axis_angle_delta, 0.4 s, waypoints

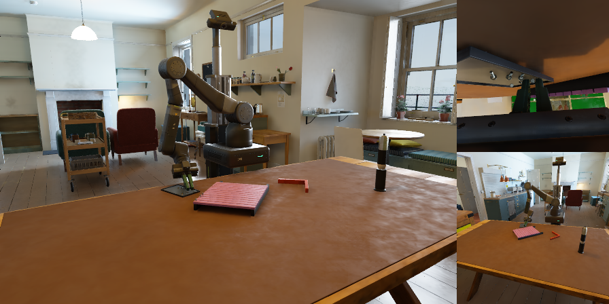R 265 -392 18, 80 -14 -58, 18 98 0, 8. Base. Camera 1463 -921 415, -84 51 -19, 52 85 -1

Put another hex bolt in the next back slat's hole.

position: 0.0 0.0 0.4; rotation: -0.56 -0.83 -0.05 0.3; gripper: 0.0
base: 0.0 0.0 0.0
